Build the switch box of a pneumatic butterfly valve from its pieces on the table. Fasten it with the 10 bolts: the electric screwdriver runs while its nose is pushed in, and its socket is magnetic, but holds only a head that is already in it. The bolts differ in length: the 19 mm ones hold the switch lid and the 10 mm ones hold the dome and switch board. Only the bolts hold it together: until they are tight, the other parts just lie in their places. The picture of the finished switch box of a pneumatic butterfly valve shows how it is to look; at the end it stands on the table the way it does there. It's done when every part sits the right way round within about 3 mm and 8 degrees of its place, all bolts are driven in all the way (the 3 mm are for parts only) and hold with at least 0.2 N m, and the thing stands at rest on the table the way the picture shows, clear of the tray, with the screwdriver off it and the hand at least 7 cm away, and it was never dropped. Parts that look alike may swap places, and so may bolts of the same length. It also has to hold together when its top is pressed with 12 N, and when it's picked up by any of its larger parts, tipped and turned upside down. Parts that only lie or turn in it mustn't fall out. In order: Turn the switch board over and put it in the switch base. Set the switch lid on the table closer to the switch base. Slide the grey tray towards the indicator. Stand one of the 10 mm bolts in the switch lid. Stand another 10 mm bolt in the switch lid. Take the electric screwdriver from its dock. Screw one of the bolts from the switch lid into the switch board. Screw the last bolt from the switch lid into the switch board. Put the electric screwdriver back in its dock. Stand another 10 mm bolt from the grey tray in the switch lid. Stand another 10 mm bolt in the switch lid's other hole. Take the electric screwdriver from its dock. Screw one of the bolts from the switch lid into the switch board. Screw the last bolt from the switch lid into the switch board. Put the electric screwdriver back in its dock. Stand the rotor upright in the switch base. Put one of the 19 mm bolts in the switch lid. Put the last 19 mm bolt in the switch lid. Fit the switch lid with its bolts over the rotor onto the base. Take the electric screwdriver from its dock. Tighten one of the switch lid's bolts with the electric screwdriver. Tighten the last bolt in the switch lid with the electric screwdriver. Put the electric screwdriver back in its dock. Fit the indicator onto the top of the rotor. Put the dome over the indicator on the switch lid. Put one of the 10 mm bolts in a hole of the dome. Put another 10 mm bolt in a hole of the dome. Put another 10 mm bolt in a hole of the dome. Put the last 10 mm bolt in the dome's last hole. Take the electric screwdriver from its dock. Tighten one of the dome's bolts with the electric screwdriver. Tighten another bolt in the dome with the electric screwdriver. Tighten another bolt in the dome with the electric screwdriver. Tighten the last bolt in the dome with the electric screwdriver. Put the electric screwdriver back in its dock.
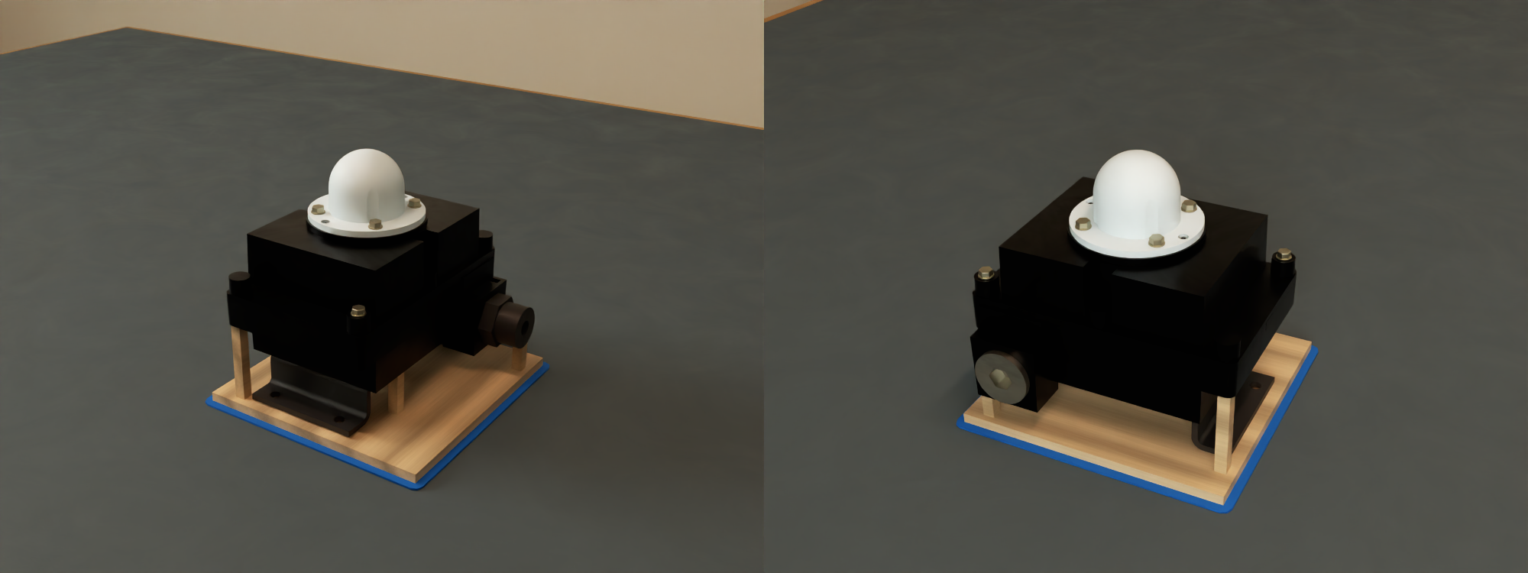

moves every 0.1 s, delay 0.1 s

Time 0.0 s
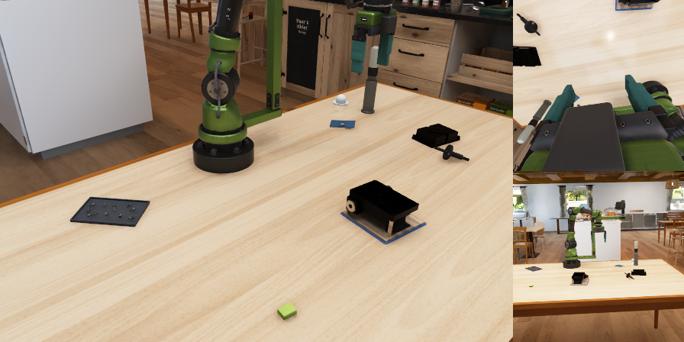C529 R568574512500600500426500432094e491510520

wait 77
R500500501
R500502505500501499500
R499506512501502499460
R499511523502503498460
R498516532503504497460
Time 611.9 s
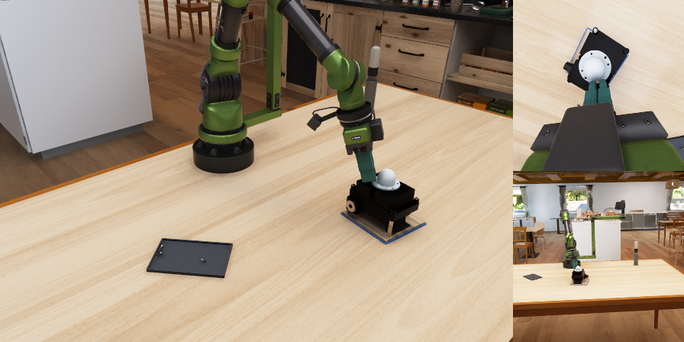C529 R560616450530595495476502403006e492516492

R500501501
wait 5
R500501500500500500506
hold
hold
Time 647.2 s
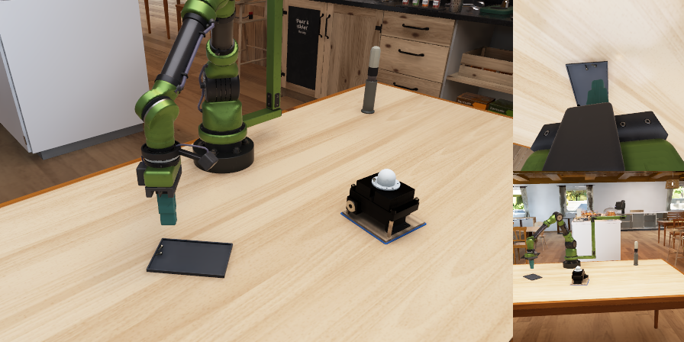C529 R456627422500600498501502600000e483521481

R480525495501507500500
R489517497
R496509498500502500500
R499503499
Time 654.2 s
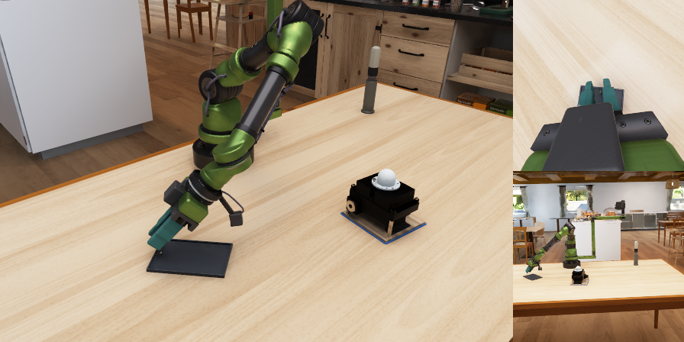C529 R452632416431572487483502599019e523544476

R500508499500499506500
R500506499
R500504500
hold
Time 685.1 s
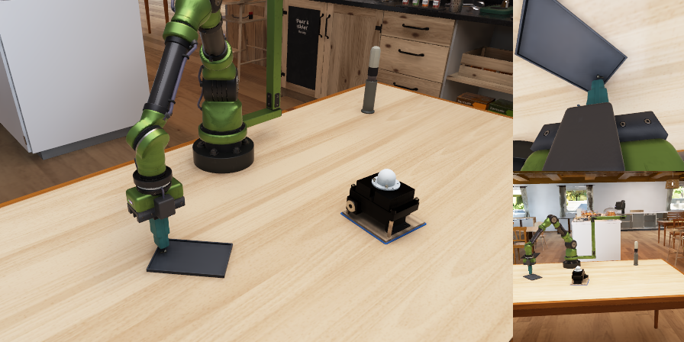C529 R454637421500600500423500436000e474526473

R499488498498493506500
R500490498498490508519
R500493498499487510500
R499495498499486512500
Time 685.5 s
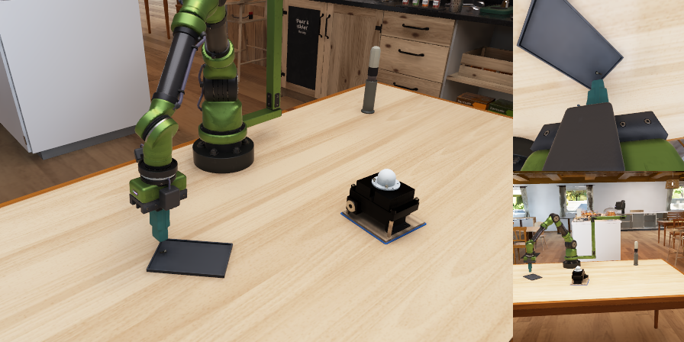C529 R454633420491600497432491427000e476523476

R500497498499486513500
R500498499500486513500
R499498498501486513500
R499499498501486513500
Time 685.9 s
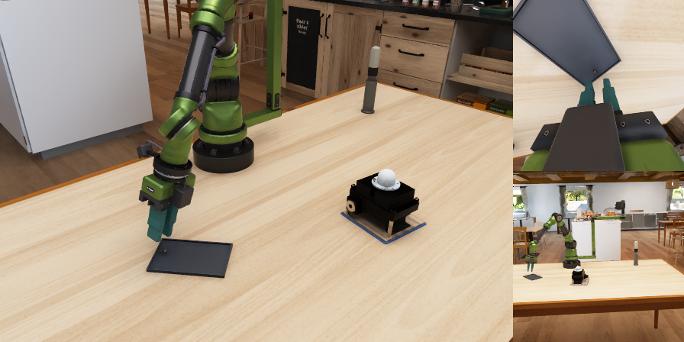C529 R453631420473596492451480415019e483522478

R499499498502486513500
R500499499503486514500
R500500499503487514500
R501500498503487514500
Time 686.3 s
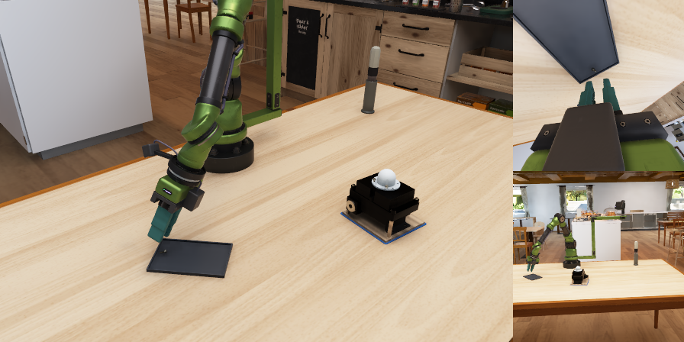C529 R453631419457589488475475406019e491524478

R500500498504487514500e527510499
R500500499505488514500
R500500499505489514500
R500501499506489514500
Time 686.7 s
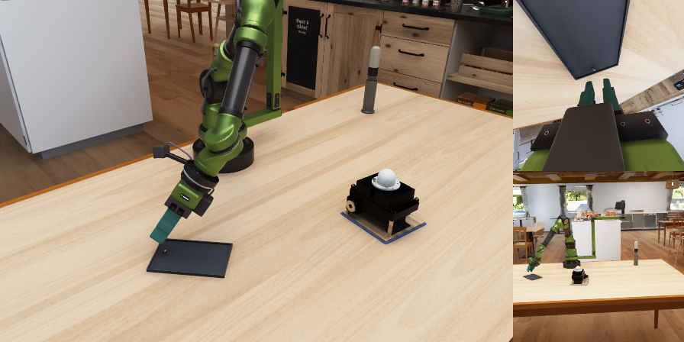C529 R453631418442580483498478402019e502527478

R500502498506489514500
R500502498506489515500
R501503498507490514500
R501505498507491513500
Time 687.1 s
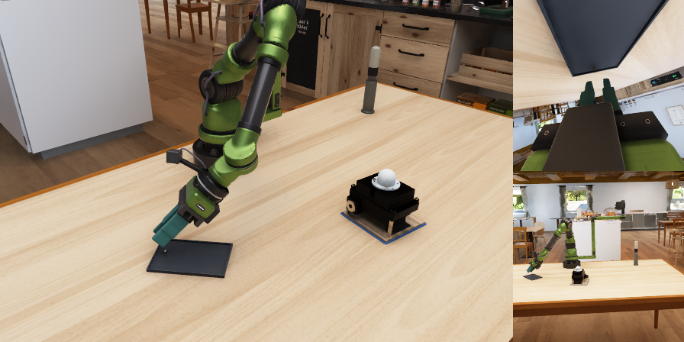C529 R453631417429567479518489402019e513534477

R501506499506493511500
R501508500504495508500
R500507499502498505500
R500506499501499502500
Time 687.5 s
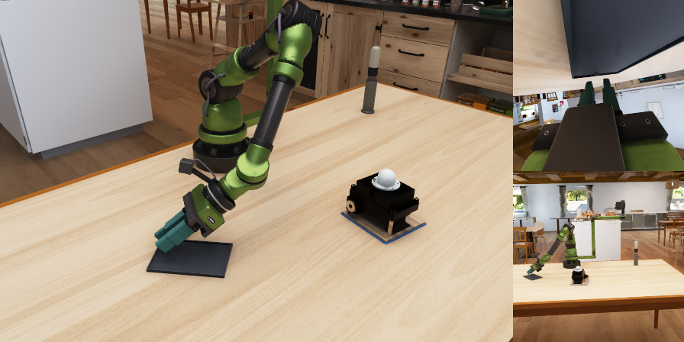C529 R454634417422558477528500404019e521542476

hold
hold
hold
hold
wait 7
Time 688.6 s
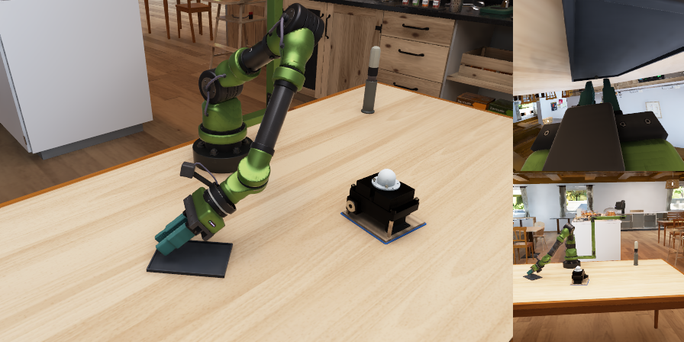C529 R454635417421557477528500404019e522543475

R500501500500501500494
R500502501500504500500
R499502501500506500500
R500503501500507500500
R501504501500506500500
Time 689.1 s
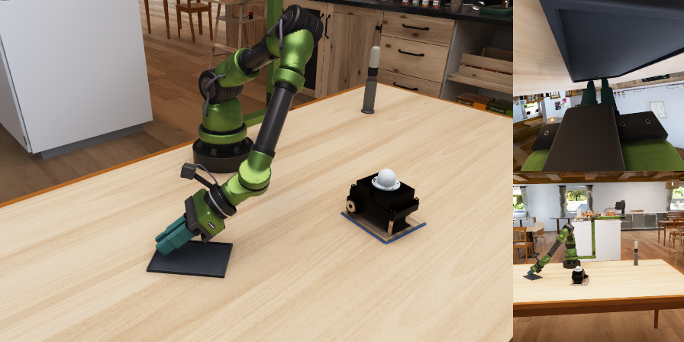C529 R454636417420557481523500403013e521544474

R500503501500504500500
R500502501
hold
R500501500
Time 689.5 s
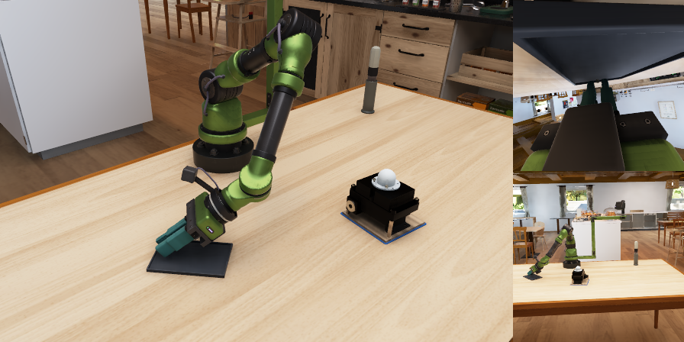C529 R454637417419557486517500402013e520545472

R500501500500500500495
hold
R500501500500500500495
hold
hold
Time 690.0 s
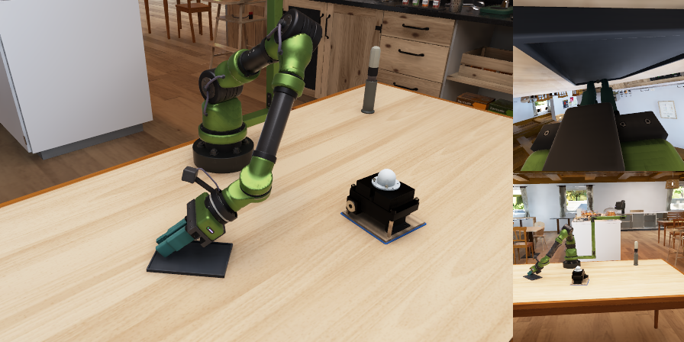C529 R454637417419557486517500401007e520546472

R500501500500500500497
hold
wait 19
R500500500
R500497500
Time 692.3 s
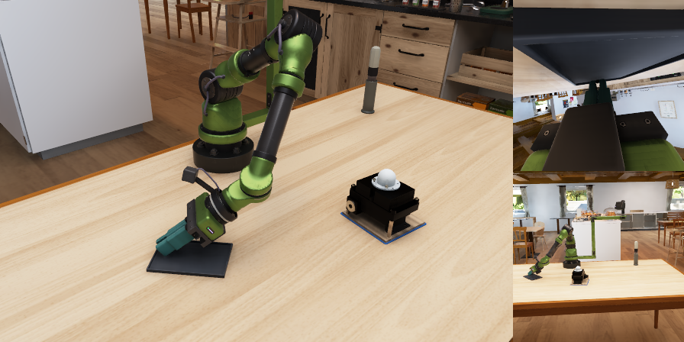C529 R454637417419557486517500401006e520546472

R501493500500500499500
R503488500499501498500
R505484500498502496500
R509481501496504493500
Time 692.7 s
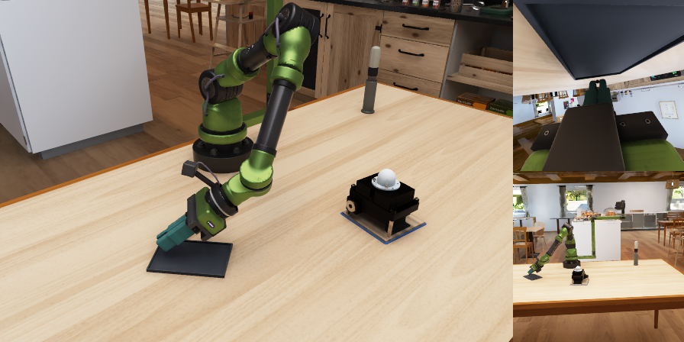C529 R455634417420559486516499401006e519543473

R512482503495506489500
R515484504494507487500
R517485504494509486500
R519486505494510485500
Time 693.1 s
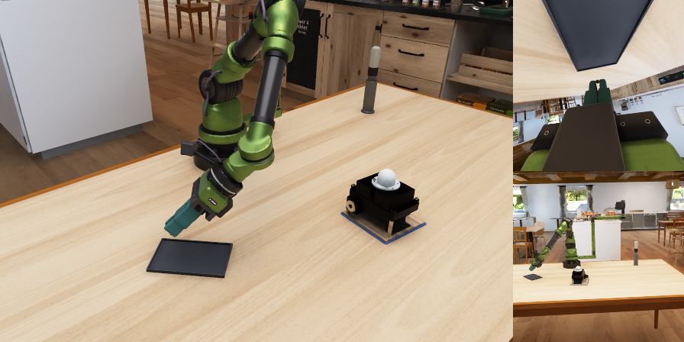C529 R460626419430570488507489401006e513532479

R520487505493510485500
R521488505494511486500
R521489505495512486500
R521489505495512486500
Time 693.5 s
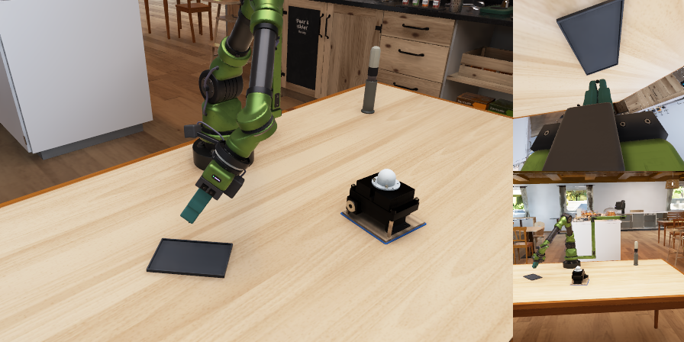C529 R469620421445583491487481403006e504524485

R521489505495512487500
R521489504495513487500
R521489504496514487500
R521490505497514488500
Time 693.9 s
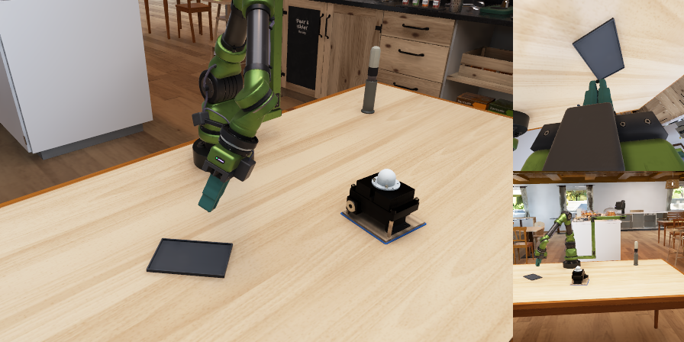C529 R478616423461592493465478409006e499519490

R521491505497514489500
R522490505497515489500
R524490505498516489500
R524490506498516490500
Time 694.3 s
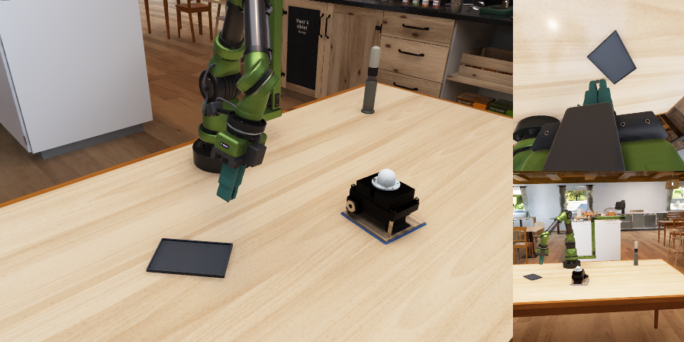C529 R487611425476597496443482420006e495516494

R524490506498516491500
R524490506499517492500
R524491506500517492500
R524492506499517493500
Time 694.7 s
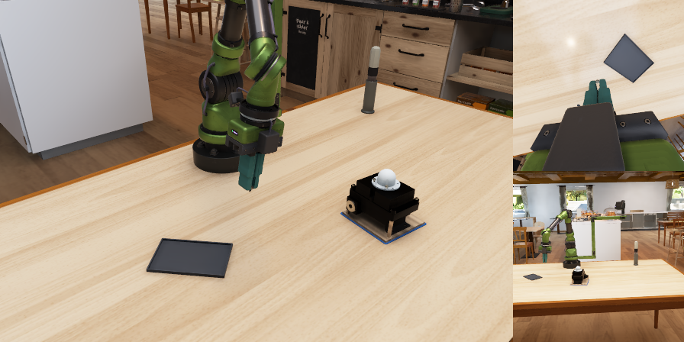C529 R498607428488599498423489437006e494515497

R523493505499518494500
R524493505500518495500
R524493505500518496500
R524493504500518497500
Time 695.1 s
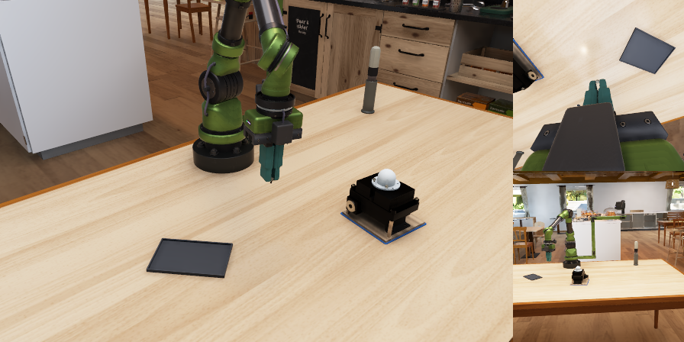C529 R508604431496600499408496460006e494514499

R523494504500519497500
R524495505500519498500
R524495506500519499500
R524495506500519500500
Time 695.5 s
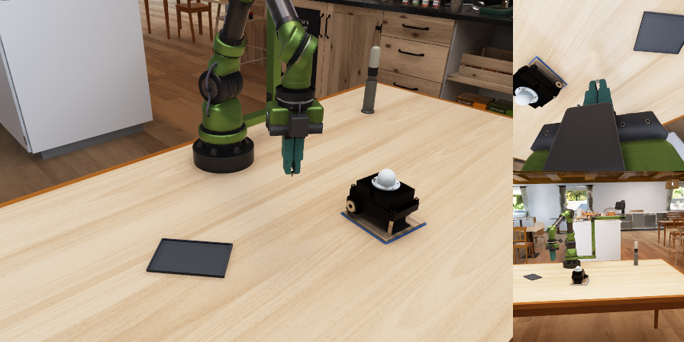C529 R519601433499600500401499487006e496514501

R523496506500518501500
R524497506500518501500
R524497506500519502500e515504504
R523497506499519502500
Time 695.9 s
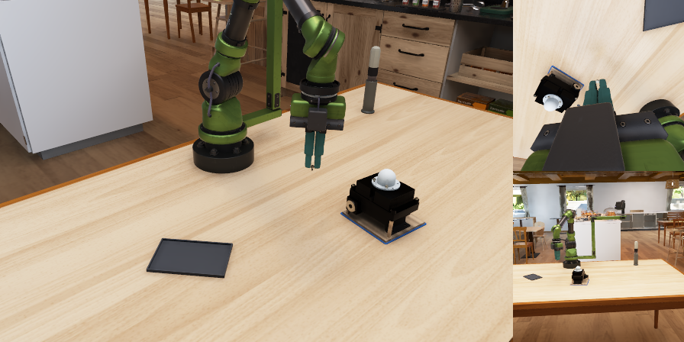C529 R529600435498600500401498515006e500515502

R522499507499518503500
R522500506499518503500
R523501505498518504500
R522500505498519504500
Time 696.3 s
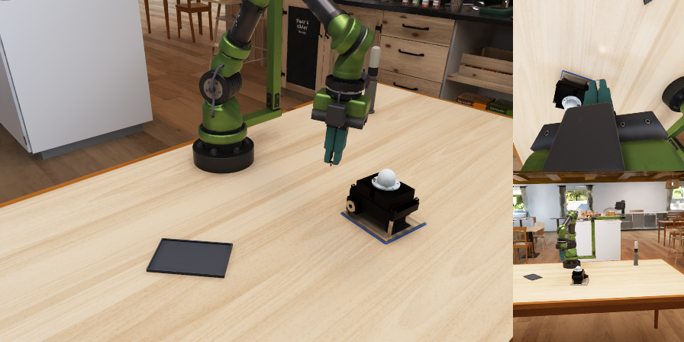C529 R539599438493600499409494542006e507518504

R521500505497519504500
R521501505497518504500
R522503506497518504500
R522504505497518504500
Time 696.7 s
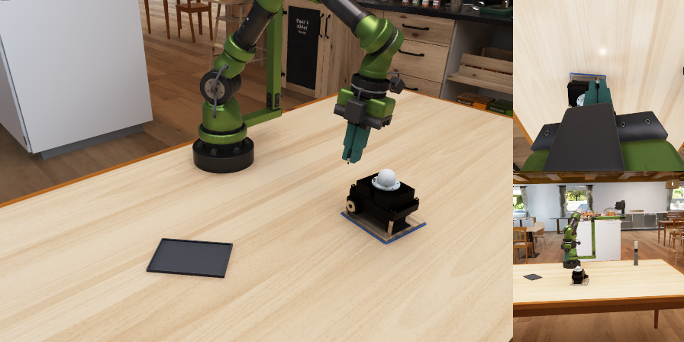C529 R548599440486599498425491565006e515521505

R522505505497518505500
R522505505496518505500
R523504505496517504500
R523505505496517503500
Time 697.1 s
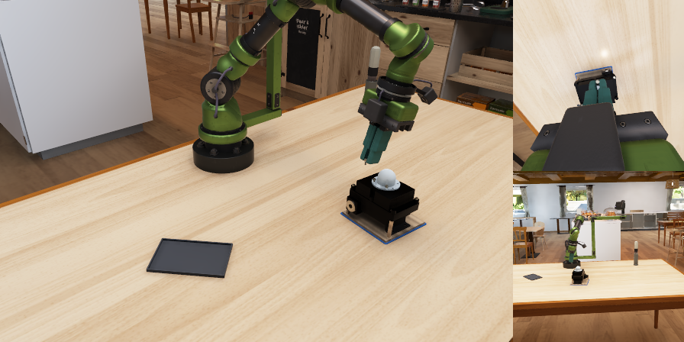C529 R558601443479598497446491584006e524527506

R523507505495518503500
R523508506495518504500
R523509506495518503500
R523511506495517503500
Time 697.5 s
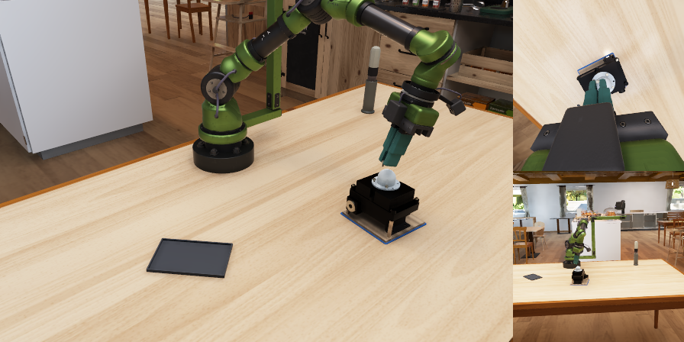C529 R568604445473596497470495595006e533536506

R522512505495516502500
R517514504496513502500
R512514503497509501500
R506512501498505500500
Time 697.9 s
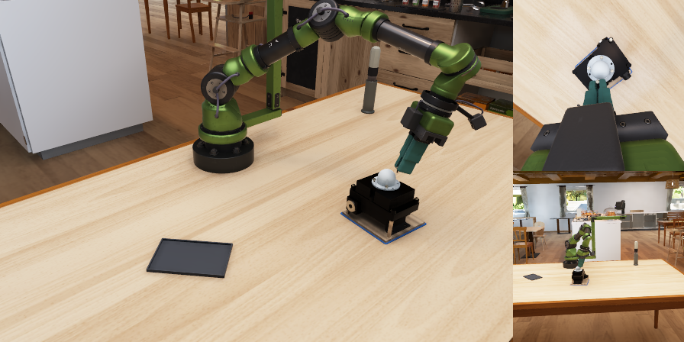C529 R576610448469595497492501600006e540545505

R502508500499502500500
R500504500
R500502500
hold
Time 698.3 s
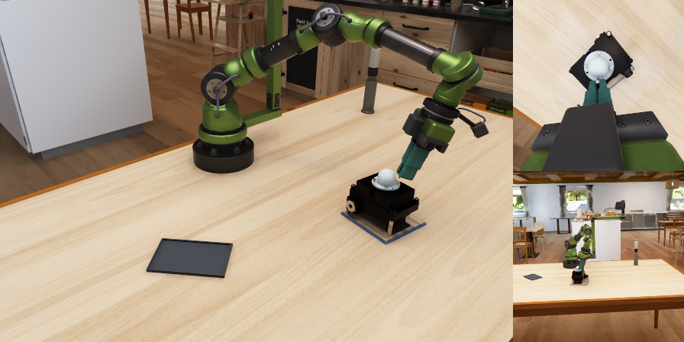C529 R577613448469595496495502600006e541547505

hold
R500500500500501500500
hold
hold
hold
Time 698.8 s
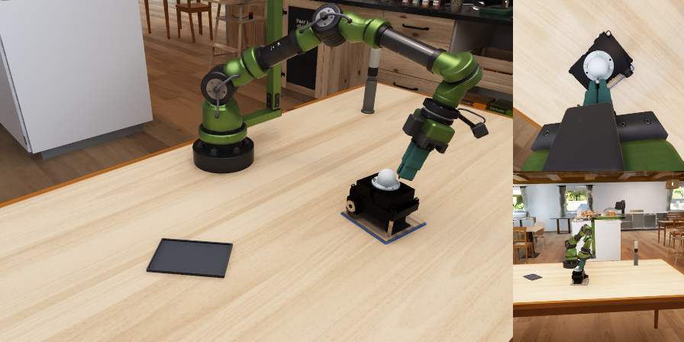C529 R577613448469595496496502600006e541548505

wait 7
R500501500
R500502499
R500503499
R500504499
R500504500
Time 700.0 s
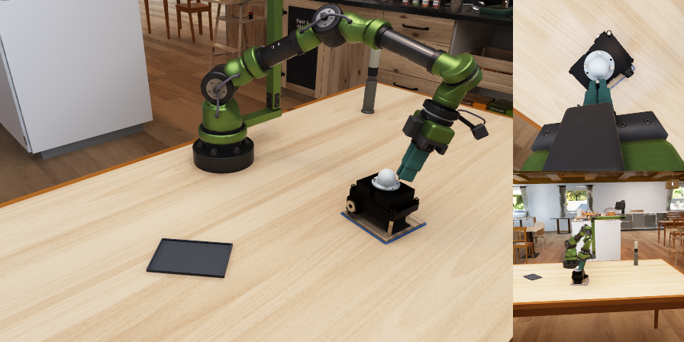C529 R577614447469595496496502600006e541548505

R499504500
R500503500
R500503500
hold
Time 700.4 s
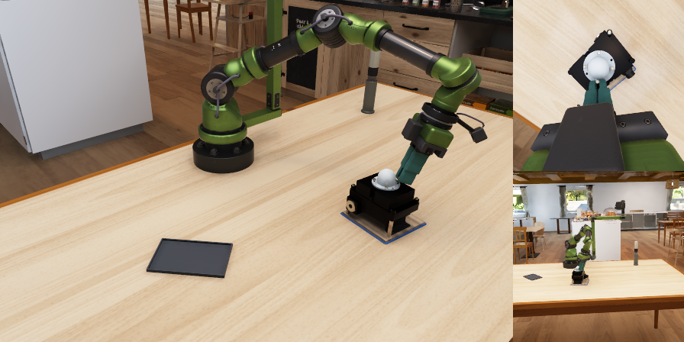C529 R577615447469595496496502600006e542548505

R500502500
R500502500
R500502500
R500502500
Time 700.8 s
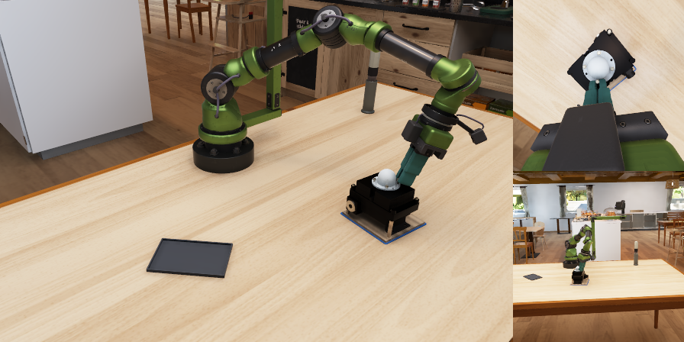C529 R577616447469595496496502600006e542549505

hold
hold
hold
hold
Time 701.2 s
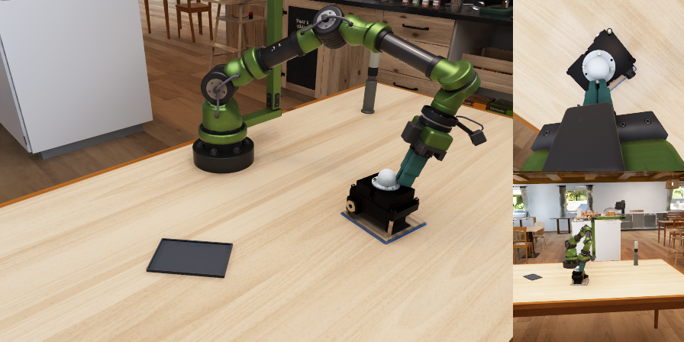C529 R577617447469595496496502600006e542549505

hold
hold
R500500500500500500506
hold
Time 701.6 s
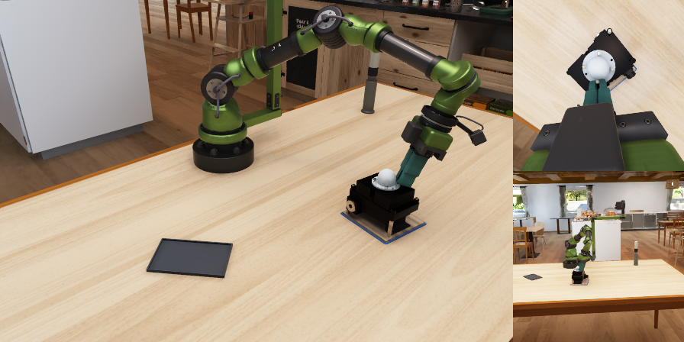C529 R577616447469595496496502600006e542549505

hold
hold
hold
hold
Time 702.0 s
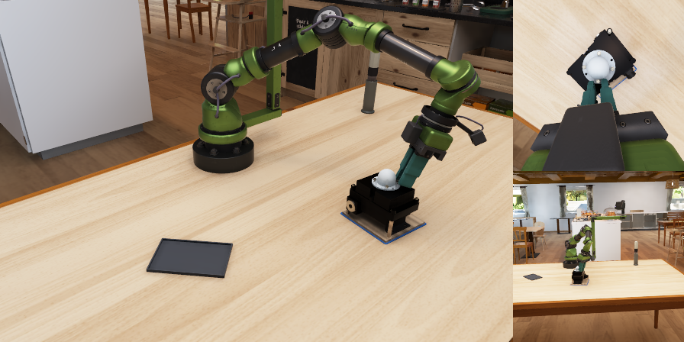C529 R577616447469595496496502600012e542549505

hold
hold
hold
hold
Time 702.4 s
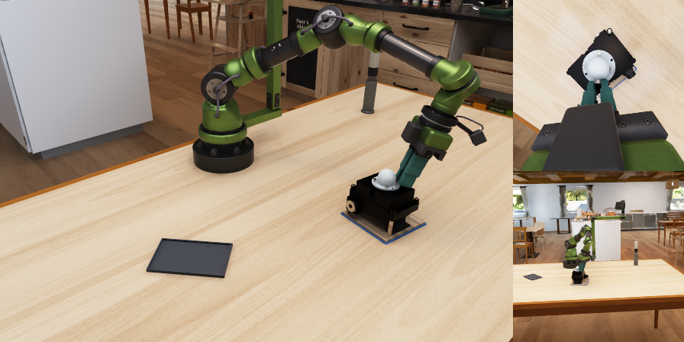C529 R577616447469595496496502600012e542549505

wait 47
R500498500
R500496500
R500492502
R500488504500499500500
R501485512502498499500
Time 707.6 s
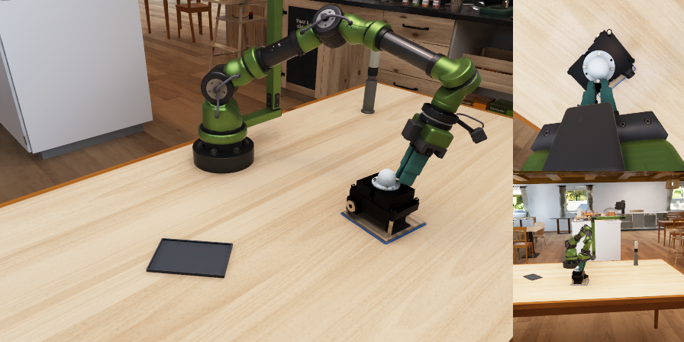C529 R577615448469595496496502600012e542548505

R502482521503497498500
R504482533504496497500
R506484542505494496500
R507487548506493495500e487479528
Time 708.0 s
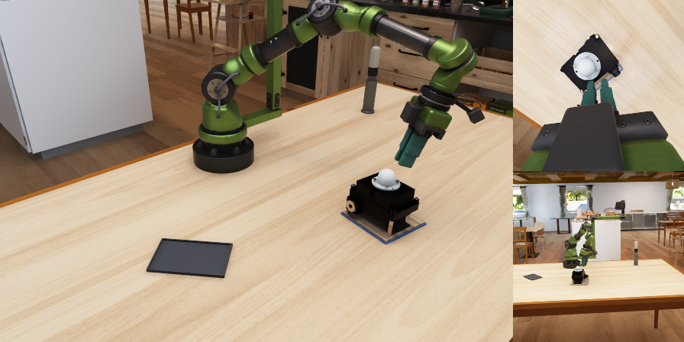C529 R577608456472596499492499600012e538541511

R508488551506493494540
R508487551506493494500
R508487552507493495500e477477511
R506487552507493495500e473476502
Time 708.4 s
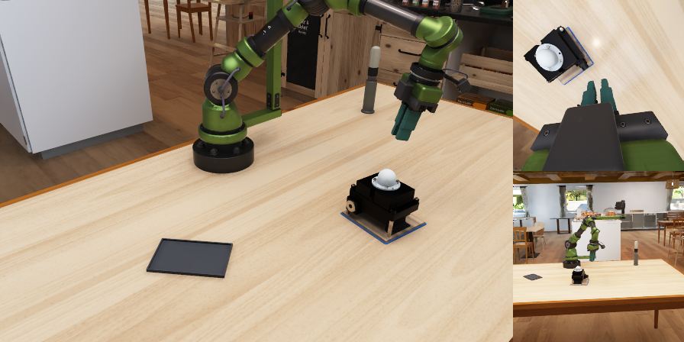C529 R581602478480598504481492598015e531532522

R506487552506493494500e472477499
R507488553505493494500e475481499
R508488552505493493500e479486499
R509488552506492493500e483489500
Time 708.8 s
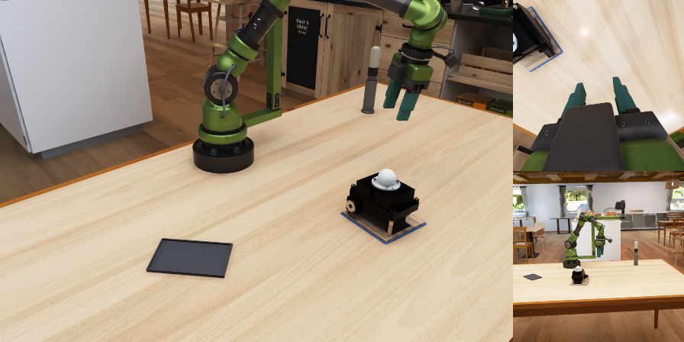C529 R583597501487599511469486594052e520523522

R509489552506492493500e487492500
R508489552505493493500
R507489551505493493500e490495502
R507489552505492493500
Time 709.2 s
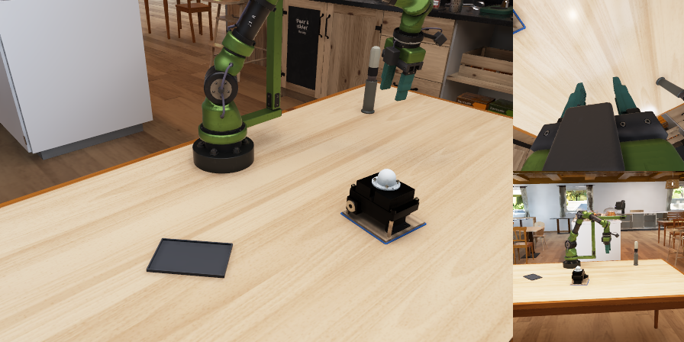C529 R587592523496598518457482589052e514519523

R506490552505493493500e493497502
R506491553504493493500
R507490552504493492500e498499502
R506490553504492492500
